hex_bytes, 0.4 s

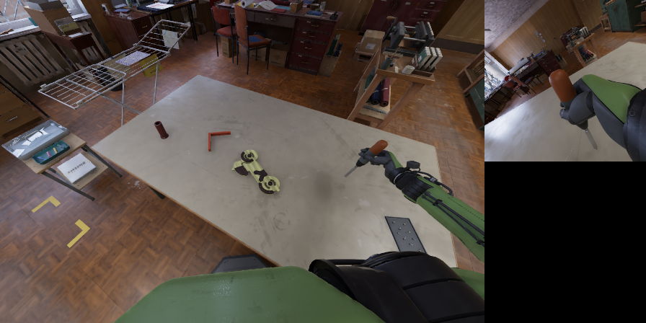R 501 529 422, -62 42 66, 75 8 65, 1, tips 16 46 122, 23 63 123, 6 61 124, -10 45 59. Base. Head -5 54. Camera 1457, 0 81 59, 100 0 0

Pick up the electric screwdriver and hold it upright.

800800800800800800FFF7F17F280D800800800800800800800800800800800800800800
